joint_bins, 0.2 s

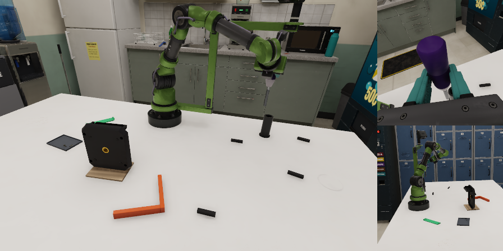R joints -47 29 19 83 18 107 34, 36 455 294, -87 21 -45, 23 97 0, 35. Camera 877 353 468, -86 -22 -47, -26 96 3

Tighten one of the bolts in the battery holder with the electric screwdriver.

148 102 120 150 138 130 127 69
